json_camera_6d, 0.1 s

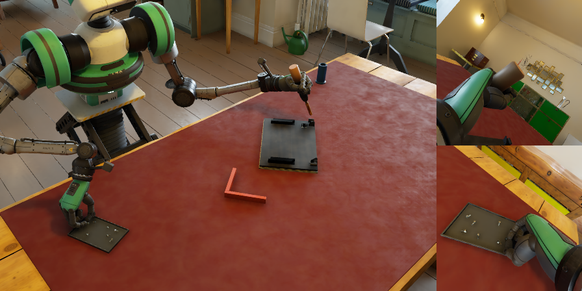R -393 236 1334, 19 86 47, -55 49 -67, 0, tips 18 38 106, 19 52 108, 6 43 74, -10 40 66, -22 40 59. L 301 -199 1579, 15 54 -83, -90 43 12, 0, tips 14 -47 121, 23 -44 123, 5 -46 123, -9 -34 66, -21 -35 66. Base. Camera 1720, 0 -82 -58
{"right": {"position": [-0.393, 0.236, 1.334], "rotation": [0.811, 0.128, -0.571, -0.552, 0.492, -0.673], "gripper": 0.000, "thumb": [0.018, 0.038, 0.106], "index": [0.019, 0.052, 0.108], "middle": [0.006, 0.043, 0.074], "ring": [-0.010, 0.040, 0.066], "little": [-0.022, 0.040, 0.059]}, "left": {"position": [0.301, -0.199, 1.579], "rotation": [-0.419, -0.725, -0.546, -0.895, 0.430, 0.115], "gripper": 0.000, "thumb": [0.014, -0.047, 0.121], "index": [0.023, -0.044, 0.123], "middle": [0.005, -0.046, 0.123], "ring": [-0.009, -0.034, 0.066], "little": [-0.021, -0.035, 0.066]}, "base": [0.000, 0.000, 0.000]}

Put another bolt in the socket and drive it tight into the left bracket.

{"right": {"position": [-0.393, 0.237, 1.335], "rotation": [0.811, 0.128, -0.571, -0.552, 0.493, -0.673], "gripper": 0.000, "thumb": [0.018, 0.039, 0.106], "index": [0.019, 0.051, 0.108], "middle": [0.006, 0.043, 0.074], "ring": [-0.010, 0.040, 0.066], "little": [-0.021, 0.040, 0.059]}, "left": {"position": [0.300, -0.200, 1.579], "rotation": [-0.418, -0.721, -0.553, -0.896, 0.429, 0.118], "gripper": 0.000, "thumb": [0.016, -0.066, 0.111], "index": [0.017, -0.031, 0.116], "middle": [0.005, -0.035, 0.116], "ring": [-0.009, -0.037, 0.060], "little": [-0.021, -0.039, 0.059]}, "base": [0.000, 0.000, 0.000]}
